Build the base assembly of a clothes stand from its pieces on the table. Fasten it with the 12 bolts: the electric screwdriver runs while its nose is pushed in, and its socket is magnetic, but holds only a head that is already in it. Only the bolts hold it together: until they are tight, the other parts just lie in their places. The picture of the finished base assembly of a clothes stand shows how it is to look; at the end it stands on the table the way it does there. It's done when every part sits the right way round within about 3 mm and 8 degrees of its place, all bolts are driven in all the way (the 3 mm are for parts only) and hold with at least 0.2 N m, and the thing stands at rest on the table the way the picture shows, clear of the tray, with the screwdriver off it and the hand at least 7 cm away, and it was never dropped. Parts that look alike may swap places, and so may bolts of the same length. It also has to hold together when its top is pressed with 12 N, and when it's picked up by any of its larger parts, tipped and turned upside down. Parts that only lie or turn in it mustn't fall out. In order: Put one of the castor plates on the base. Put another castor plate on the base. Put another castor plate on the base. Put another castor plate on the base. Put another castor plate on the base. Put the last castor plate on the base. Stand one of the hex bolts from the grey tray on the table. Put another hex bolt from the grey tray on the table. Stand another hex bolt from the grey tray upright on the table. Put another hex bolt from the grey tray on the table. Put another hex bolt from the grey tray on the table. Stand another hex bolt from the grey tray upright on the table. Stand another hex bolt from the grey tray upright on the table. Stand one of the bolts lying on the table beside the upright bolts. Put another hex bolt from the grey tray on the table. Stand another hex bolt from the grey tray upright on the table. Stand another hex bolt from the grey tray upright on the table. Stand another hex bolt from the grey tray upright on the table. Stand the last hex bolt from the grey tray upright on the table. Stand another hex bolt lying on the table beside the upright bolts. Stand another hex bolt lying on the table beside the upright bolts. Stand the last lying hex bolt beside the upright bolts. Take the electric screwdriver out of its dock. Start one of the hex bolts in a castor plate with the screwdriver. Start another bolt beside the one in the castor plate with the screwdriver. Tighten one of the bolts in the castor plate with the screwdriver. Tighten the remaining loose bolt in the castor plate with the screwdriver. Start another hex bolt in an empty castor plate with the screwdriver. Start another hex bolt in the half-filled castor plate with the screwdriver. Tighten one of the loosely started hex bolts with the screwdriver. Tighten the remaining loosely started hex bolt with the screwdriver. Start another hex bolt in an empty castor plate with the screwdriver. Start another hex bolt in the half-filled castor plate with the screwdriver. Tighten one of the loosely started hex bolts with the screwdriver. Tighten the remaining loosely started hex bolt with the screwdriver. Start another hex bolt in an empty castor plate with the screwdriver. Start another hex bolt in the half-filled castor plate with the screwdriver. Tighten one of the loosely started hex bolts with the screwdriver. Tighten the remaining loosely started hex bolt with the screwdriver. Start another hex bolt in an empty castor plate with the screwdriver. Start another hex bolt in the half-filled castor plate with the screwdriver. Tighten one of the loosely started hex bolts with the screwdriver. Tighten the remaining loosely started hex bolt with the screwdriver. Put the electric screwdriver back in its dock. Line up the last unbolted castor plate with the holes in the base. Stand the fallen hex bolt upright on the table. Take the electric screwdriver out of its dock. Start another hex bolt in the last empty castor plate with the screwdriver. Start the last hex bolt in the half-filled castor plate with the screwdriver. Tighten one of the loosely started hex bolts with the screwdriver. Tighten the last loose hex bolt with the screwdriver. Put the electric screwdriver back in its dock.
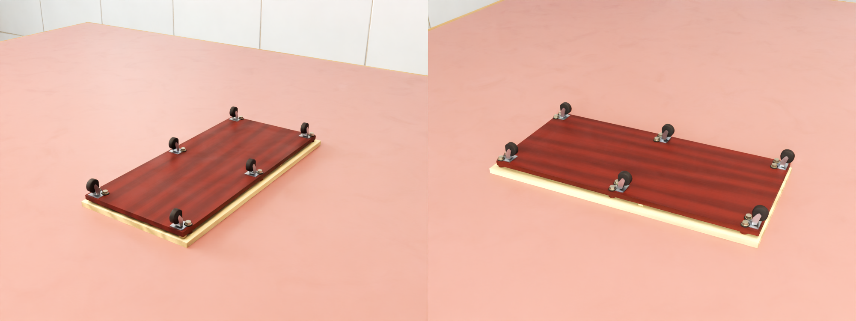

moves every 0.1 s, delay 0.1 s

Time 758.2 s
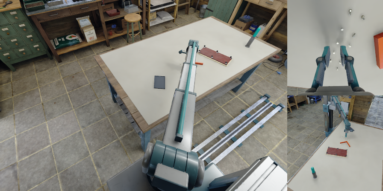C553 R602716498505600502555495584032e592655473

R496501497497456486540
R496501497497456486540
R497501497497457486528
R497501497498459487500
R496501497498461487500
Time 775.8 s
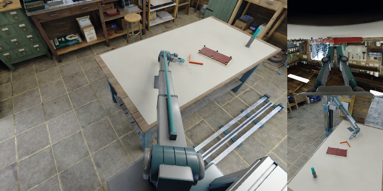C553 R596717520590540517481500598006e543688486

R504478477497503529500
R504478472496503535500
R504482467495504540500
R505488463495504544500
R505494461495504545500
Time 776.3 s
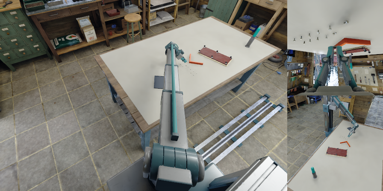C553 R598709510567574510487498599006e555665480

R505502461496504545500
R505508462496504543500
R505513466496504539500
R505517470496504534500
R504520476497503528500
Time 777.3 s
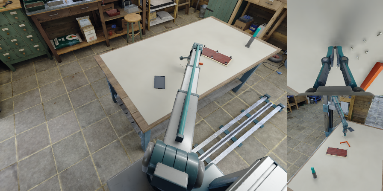C553 R601719489490599500497500600006e598657466

R501503499500500501500
R501501500
hold
hold
hold
hold
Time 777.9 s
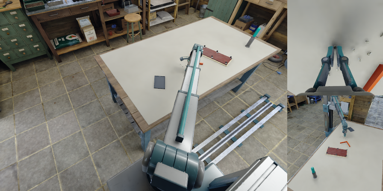C553 R601720489488599500497500600006e599660466

R500501500
R500502500
hold
R500502500
R500502500
R500502500
R500502500
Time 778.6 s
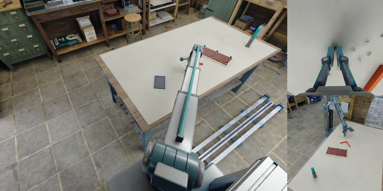C553 R601721489488599500497500600006e599660466

R500502500
R500502499
hold
R500502500
R500500500
hold
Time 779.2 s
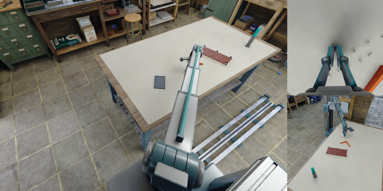C553 R601722489488599500497500600006e599661466

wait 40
R500499499
hold
R500499500500500500515
R500500500500500500509
hold
hold
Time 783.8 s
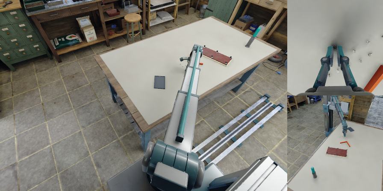C553 R601722489488599500497500600015e599661466

hold
hold
R500499500
R500498500
R500495500
R500492500
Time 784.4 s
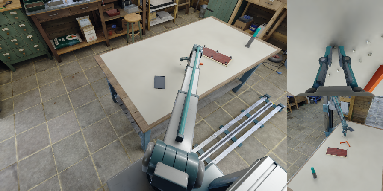C553 R601721489488599500497500600015e599660466

R497488500
R491485497
R480484493500500499500
R466485488500500498500
R453487484500500497500
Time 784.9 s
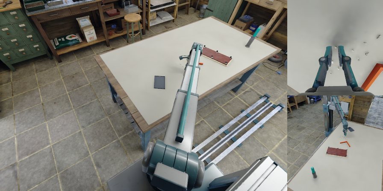C553 R598716488489599500497500600015e597656465

R442489481500500497500
R436490479499500496505
R432492479499500496500
R431492478499500496500
R430492478500500496500
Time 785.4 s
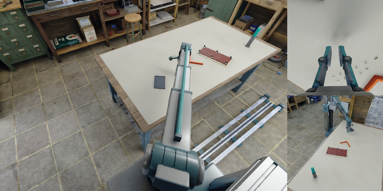C553 R575712480494600499497501600021e575652457

R431492478500500496497
R435492479500500496500
R441494481
R450494484500500498500
R461496487
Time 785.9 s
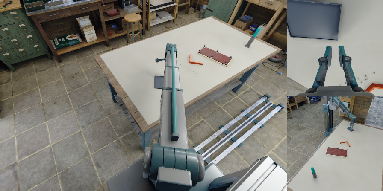C553 R549709472499600499497501600017e549649448

R476497492
hold
hold
hold
hold
hold
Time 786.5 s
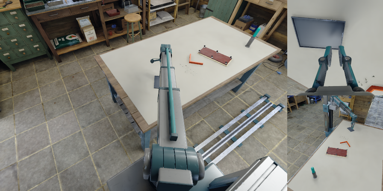C553 R541708469500600499497501600017e539648445

R500500500
B500495500
B500488500
B500478500
B500470500
B500462500
B500455500
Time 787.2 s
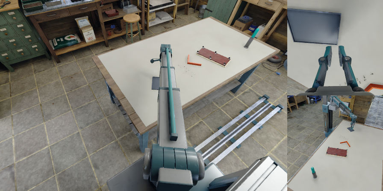C552 R540705473500600499497501600017e538645449

B499447500
B499441501
B500437501
B500433500
B499430500
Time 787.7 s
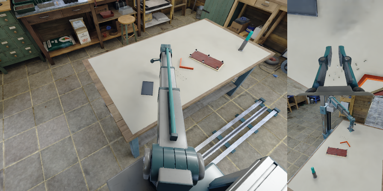C552 R540705476500600499499501600017e538645451

B499427500
B499426500
B499426500
B499427501
B500429501
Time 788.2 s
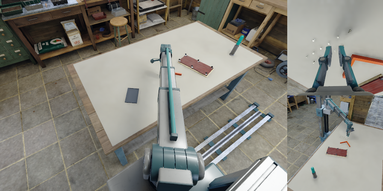C553 R545707474500600499496501600017e543647449

B500431500
B499435500
B499440500
B499447500
B499453500
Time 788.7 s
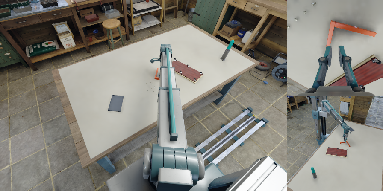C552 R542709478500600499497501600017e539648453

B500460500
B500468500
B500476500
B500485501
B500493500
